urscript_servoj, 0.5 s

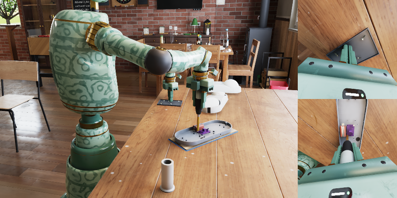R joints 72 64 -74 104 110 -104 42, 456 -352 153, 0 0 -100, 49 -87 0, 30. L joints 70 24 -90 77 91 -87 95, 509 127 15, 3 0 -100, 21 -98 0, 2. Torso joints 332. Base. Camera -52 -1305 542, 26 91 -32, 96 -29 -2
servoj([1.2541, 1.1176, -1.2940, 1.8176, 1.9204, -1.8071, 0.7330]) # right
rq_move(186) # right
servoj([1.2173, 0.4131, -1.5736, 1.3476, 1.5861, -1.5198, 1.6564]) # left
rq_move(251) # left
set_torso([0.332])
set_base([0.000, 0.000, 0.0000])

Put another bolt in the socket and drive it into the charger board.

servoj([1.2529, 1.1232, -1.2936, 1.8235, 1.9198, -1.8067, 0.7328]) # right
rq_move(255) # right
servoj([1.2570, 0.4386, -1.5671, 1.4093, 1.6318, -1.5723, 1.6993]) # left
rq_move(254) # left
set_base([0.000, 0.000, 0.0005])
